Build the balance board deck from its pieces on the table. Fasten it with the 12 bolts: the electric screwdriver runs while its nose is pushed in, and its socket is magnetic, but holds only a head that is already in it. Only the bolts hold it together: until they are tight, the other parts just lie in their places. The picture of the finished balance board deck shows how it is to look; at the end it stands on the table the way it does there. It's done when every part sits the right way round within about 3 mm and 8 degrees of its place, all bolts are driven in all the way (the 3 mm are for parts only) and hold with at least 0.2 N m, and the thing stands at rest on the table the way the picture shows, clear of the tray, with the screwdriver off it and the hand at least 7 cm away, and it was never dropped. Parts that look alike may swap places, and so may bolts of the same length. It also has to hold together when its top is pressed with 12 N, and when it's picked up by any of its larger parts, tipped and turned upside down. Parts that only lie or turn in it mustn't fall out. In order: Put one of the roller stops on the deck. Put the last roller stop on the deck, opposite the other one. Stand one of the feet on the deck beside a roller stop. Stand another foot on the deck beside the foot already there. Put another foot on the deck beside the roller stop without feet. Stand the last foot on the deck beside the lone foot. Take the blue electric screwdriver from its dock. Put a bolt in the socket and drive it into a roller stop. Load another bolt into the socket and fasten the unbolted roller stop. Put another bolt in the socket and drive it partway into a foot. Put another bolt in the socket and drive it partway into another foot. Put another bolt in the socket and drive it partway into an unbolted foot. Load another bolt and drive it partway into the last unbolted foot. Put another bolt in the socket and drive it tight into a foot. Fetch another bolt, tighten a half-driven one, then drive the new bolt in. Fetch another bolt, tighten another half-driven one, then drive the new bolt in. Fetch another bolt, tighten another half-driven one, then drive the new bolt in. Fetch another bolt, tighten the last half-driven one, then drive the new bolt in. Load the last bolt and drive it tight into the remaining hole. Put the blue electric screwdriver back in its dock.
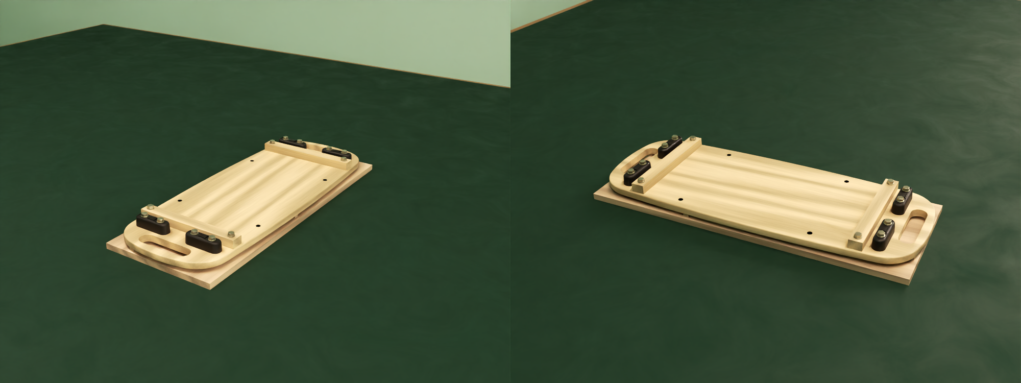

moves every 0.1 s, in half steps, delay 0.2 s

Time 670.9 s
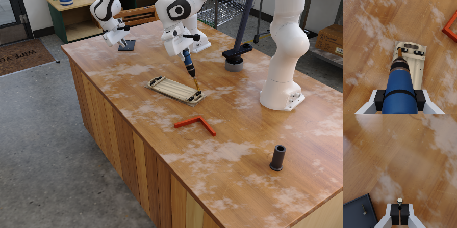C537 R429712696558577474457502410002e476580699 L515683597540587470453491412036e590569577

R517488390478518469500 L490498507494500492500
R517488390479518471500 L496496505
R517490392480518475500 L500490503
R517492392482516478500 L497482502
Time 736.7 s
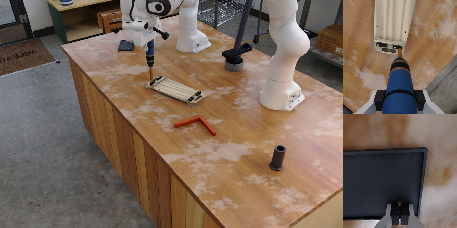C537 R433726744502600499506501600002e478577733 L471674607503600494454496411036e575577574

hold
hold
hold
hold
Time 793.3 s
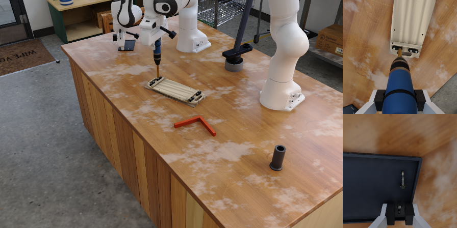C537 R422725716500600490507490401012e474578723 L479677618503600496454498411036e579575577

hold
hold
R501500502
R501500504
R503500508
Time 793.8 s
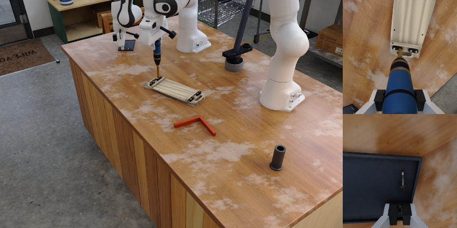C537 R422725716500600490507490401006e474578723 L479677618503600496454498411036e579575577

R504500509
R504500509
R501500509500500500503
hold
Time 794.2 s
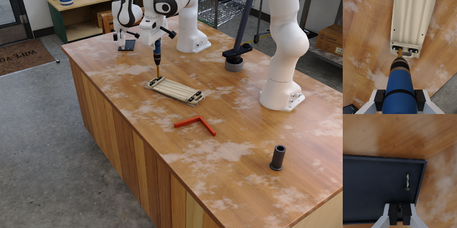C537 R423725718500600490507490401006e475578723 L479677618503600496454498411036e579575577

hold
R500496500
R500492500
R497488500506500501500
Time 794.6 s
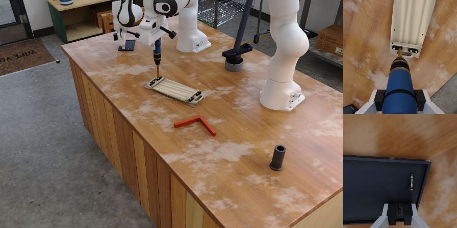C537 R423725719500600490507490401009e475578724 L479677618503600496454498411036e579575577

R492486499511500502500
R488486496514500502500
R489488498512500504500
R494492499510500503500
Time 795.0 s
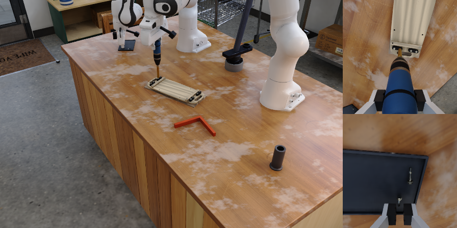C537 R421723719499600495507495400009e477576721 L479677618503600496454498411036e579575577

hold
hold
hold
hold
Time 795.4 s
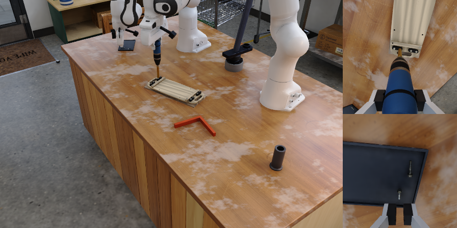C537 R420721719497600501507501400009e478576716 L479677618503600496454498411036e579575577

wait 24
R500502500
R497506500 L500504500
R497510500500502500500 L500506500
R498514501 L500508500
R500514500 L500508500
R500514500 L500508500
